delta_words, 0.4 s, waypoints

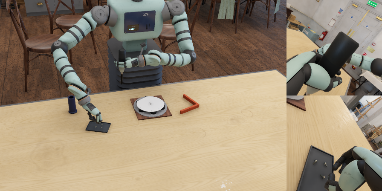R -226 1016 1348, 0 100 0, 81 0 -59, 2, tips 14 28 91, 15 50 91, 5 36 62. L -129 791 1589, -90 15 40, 40 -4 92, 0, tips 13 -36 103, 20 -50 103, 5 -42 103. Base. Camera 1050, 1 53 85, 100 -2 0

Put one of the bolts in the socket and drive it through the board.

R down 15 close 1t500500500i500500500m500500500 L left 1 tipnear 1t501489496i499504498m500504498 B500500500
